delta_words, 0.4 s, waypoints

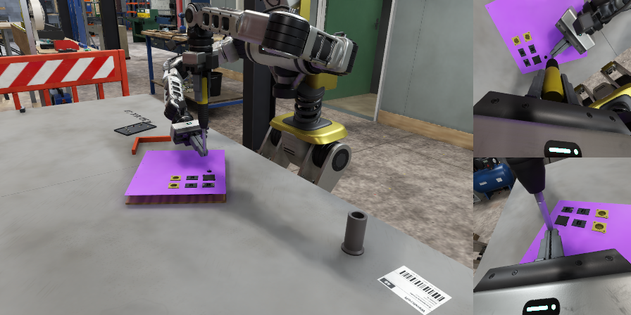R -100 407 1005, 50 40 -77, -84 0 -54, 1. L -95 233 995, 0 100 0, 46 0 89, 30. Base. Camera 485, 0 39 92, 100 0 0

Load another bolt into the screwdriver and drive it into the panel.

R right 0 open 11 L up 1 tipaway 0 close 10 B500500500
